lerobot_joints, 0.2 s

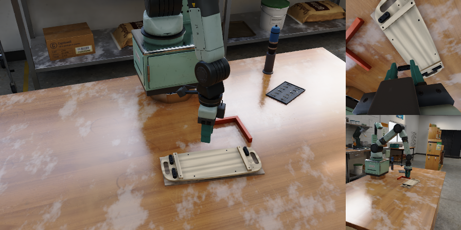R joints 3 45 7 119 -18 17 -38, 407 -8 849, -1 0 -100, 85 -53 0, 36. Camera 1178 -361 1541, -77 24 -59, 30 95 0
{"j1.pos": 3.0, "j2.pos": 45.0, "j3.pos": 7.3, "j4.pos": 119.3, "j5.pos": -18.3, "j6.pos": 16.9, "j7.pos": -38.3, "grip.pos": 38}

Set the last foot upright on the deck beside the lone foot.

{"j1.pos": -0.5, "j2.pos": 48.5, "j3.pos": 9.7, "j4.pos": 111.5, "j5.pos": -20.0, "j6.pos": 21.8, "j7.pos": -40.4, "grip.pos": 30}
